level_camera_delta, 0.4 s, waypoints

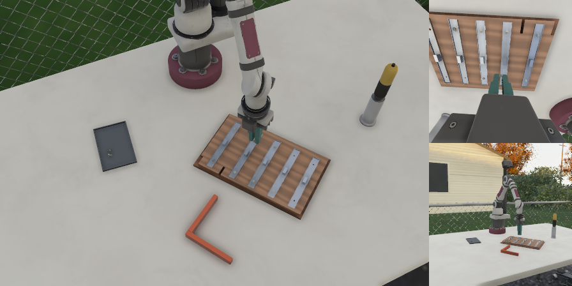R 109 1000 693, 7 99 9, -84 1 54, 7. Camera 1071, 0 83 56, 100 0 0

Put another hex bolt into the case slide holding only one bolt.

R586513481491496506501
